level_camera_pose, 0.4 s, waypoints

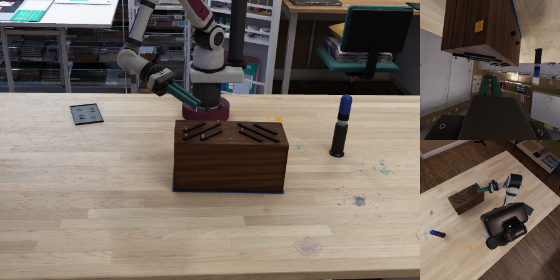R -17 594 1305, 81 34 -48, 51 1 86, 6. Camera 808, 2 48 88, 100 -4 0
R496649576581534452551501586006

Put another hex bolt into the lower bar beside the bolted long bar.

R500655574582528450553496585000
